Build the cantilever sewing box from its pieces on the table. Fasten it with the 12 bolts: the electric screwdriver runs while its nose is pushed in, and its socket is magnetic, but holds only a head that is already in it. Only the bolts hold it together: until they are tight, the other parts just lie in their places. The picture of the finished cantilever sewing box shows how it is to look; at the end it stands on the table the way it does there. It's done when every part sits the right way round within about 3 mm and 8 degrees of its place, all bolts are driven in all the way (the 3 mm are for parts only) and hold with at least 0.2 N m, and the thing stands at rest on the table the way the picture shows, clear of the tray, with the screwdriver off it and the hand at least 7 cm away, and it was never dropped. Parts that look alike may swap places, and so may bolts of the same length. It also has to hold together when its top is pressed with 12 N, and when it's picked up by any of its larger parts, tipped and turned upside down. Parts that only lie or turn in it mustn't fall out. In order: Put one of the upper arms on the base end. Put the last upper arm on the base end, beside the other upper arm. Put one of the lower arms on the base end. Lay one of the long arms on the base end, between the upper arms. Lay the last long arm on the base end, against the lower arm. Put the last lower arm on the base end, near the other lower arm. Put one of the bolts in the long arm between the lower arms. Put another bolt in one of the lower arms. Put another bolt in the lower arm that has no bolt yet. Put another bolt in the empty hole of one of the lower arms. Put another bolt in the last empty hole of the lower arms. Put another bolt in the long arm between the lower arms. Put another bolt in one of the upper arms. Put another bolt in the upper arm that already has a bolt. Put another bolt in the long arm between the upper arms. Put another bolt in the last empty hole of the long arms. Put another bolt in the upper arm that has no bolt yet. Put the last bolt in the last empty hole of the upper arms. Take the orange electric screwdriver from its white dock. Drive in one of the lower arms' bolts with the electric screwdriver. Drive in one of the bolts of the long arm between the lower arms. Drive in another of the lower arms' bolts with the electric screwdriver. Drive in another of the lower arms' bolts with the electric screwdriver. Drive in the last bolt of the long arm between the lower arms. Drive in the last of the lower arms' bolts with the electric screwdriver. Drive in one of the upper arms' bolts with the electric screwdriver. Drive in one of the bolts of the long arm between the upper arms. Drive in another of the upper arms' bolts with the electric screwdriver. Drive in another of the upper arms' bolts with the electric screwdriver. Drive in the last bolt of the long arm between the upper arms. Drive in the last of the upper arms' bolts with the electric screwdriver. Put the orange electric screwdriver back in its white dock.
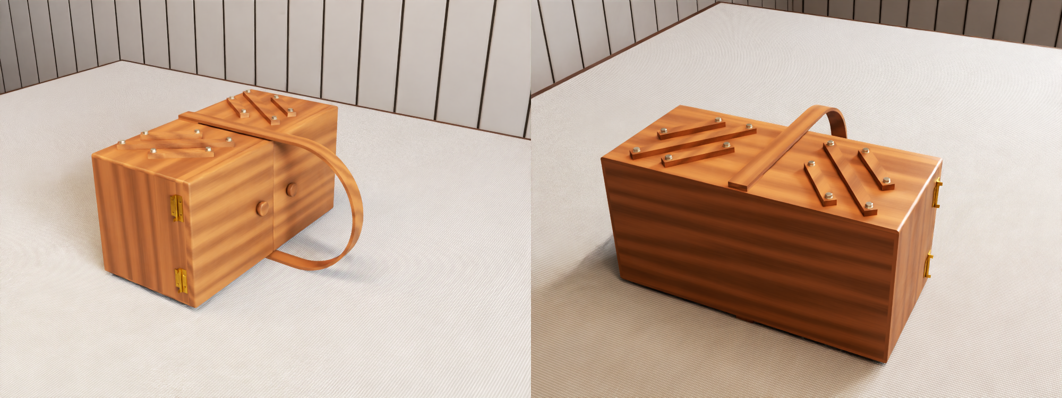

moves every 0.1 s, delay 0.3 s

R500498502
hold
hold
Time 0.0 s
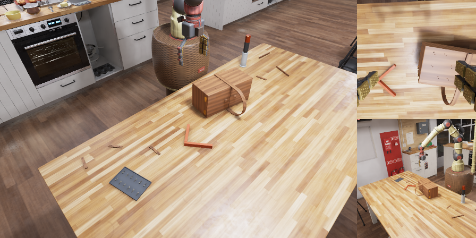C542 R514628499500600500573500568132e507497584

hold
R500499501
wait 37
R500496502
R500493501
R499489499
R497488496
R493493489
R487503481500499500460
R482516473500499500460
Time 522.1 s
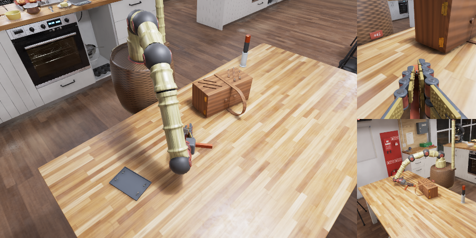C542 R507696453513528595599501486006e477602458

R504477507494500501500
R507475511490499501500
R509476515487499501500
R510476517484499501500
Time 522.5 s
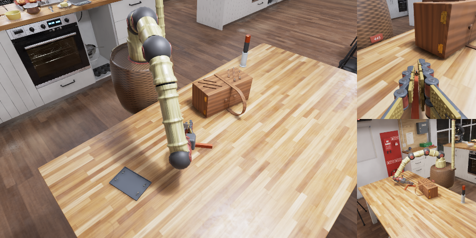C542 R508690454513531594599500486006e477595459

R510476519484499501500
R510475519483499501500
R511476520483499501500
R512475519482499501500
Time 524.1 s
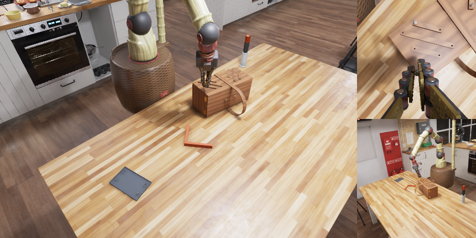C542 R532651492502598518600498496006e477510532

R522504535489497501500
R514508524494498500500
R507510513497499500500
R501509505
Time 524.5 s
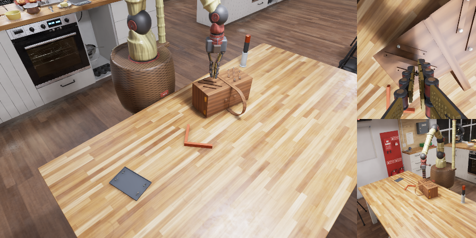C542 R542651507499600494600501500006e477507545

R499506502
R499502501
hold
hold
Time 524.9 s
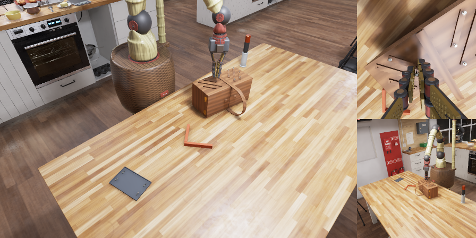C542 R545655512499599490600501501006e481509547

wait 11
R498499500
R498500500
R498501500
R498502500
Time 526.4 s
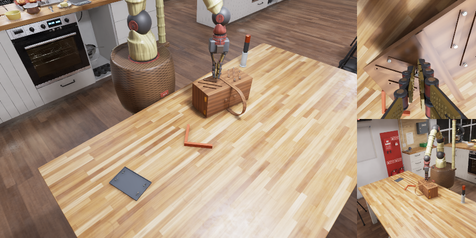C542 R545655512499600490600501501006e481509547

R498502500
R499502500
R499501501
R499501501
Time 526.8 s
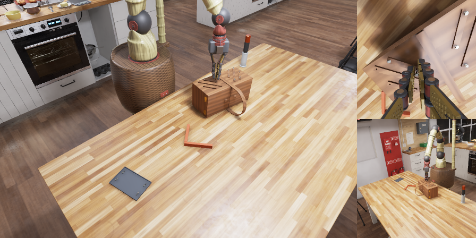C542 R545656512499600490600501501006e482509547

R499501500
R499501500
R499501500
R499500500
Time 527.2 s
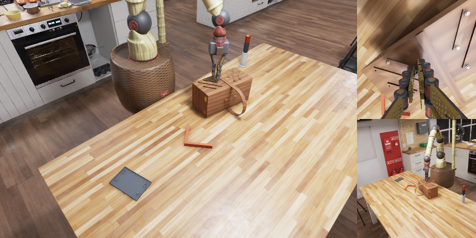C542 R545658512499599490600501501006e483510547

R499500499
R499501500
R499502500
R499499500
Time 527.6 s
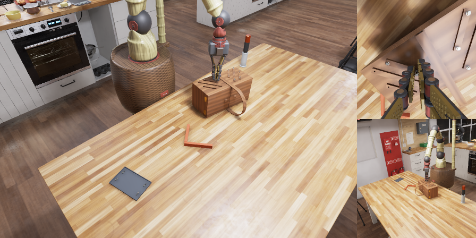C542 R545658512499600490600501501006e483510546

hold
hold
hold
hold
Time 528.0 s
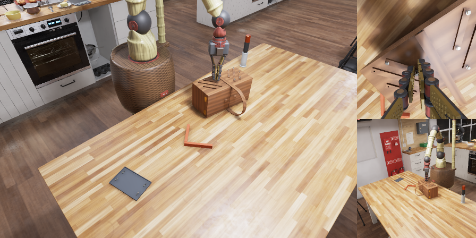C542 R545658512499599490600501501006e483511546

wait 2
R499498501
R499497501
R499496501
hold
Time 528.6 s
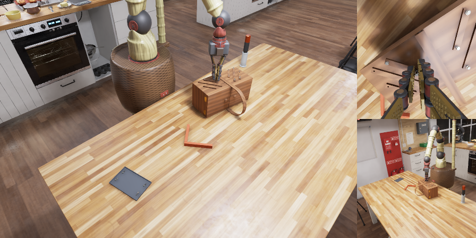C542 R545658512499599490600501501006e483511546

hold
R499498500
hold
hold
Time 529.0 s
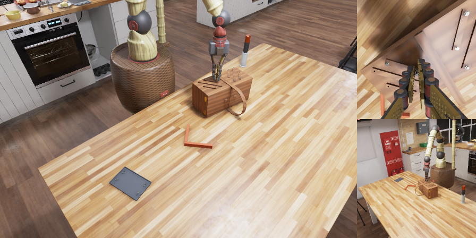C542 R545658512499600490600501501006e483510547

hold
R498499500
R497499499499500499500
R497499499
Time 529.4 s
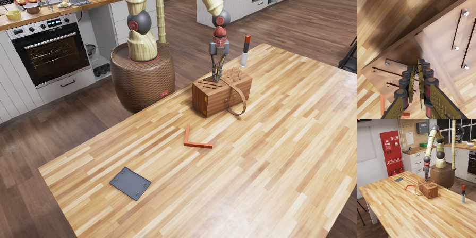C542 R545658512499600490600501501006e483510547

hold
R498499500
hold
R499500500
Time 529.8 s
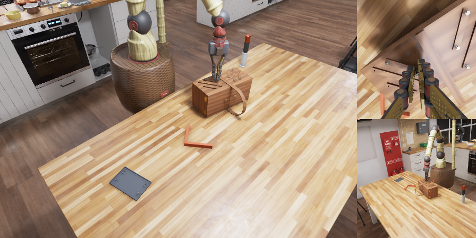C542 R545658512500599489600500501006e482510547

R499500500
R499501500
R498501500
R498501501
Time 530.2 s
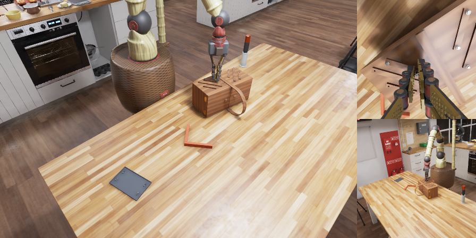C542 R545658512500599489600500501006e483510547

R498501501
hold
R498500500
R498500500
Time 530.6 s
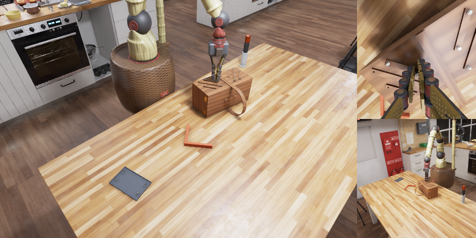C542 R545659512500599489600500501006e483511546

R499501499
R499501500
R499501500
hold
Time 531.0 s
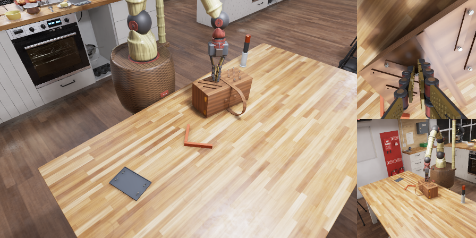C542 R545660512500599489600500501006e484511546

hold
R499498500
hold
hold
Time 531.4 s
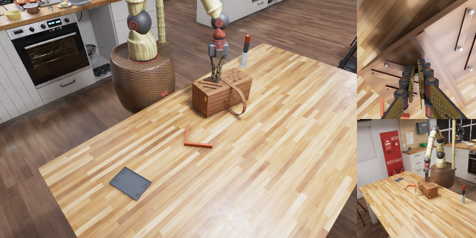C542 R545660512500599489600500501006e484511546

R498499500
hold
hold
R498499500500500500514
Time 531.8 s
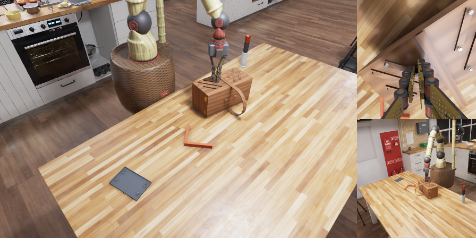C542 R545660512500599489600500501006e484511546

R498499500500500500507
hold
hold
hold
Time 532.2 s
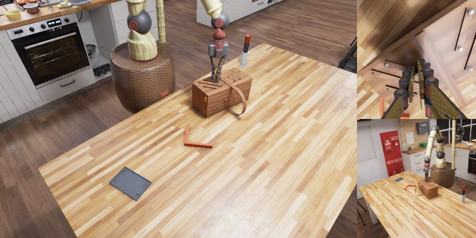C542 R545660512500599489600500501006e484511546

hold
R499499500
hold
hold
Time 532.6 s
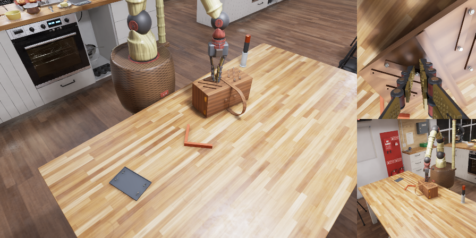C542 R545660512500599489600500501013e484511546

hold
hold
hold
hold
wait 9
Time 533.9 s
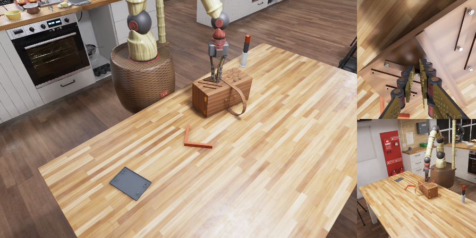C542 R545660512500599489600501501013e484511546

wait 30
R498497500
R498495500
R497490498500501500500
R494485495
R487484488501502500500
R479486480501503500504
R471491470501504500500
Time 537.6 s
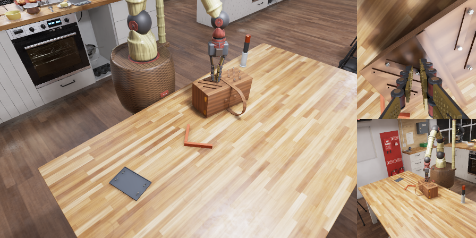C542 R544658511499599489600501501013e482510547

R465494462501505500500
R461498458501505500500
R459501456501506500497
R459505456501506500500
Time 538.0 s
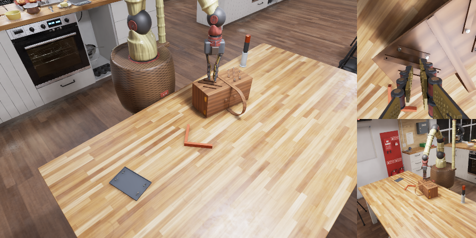C542 R538654504500600491600500497014e476508545

R459508457500506500500
R459512459500505500500
R460515461500506501500
R459516461500506501500
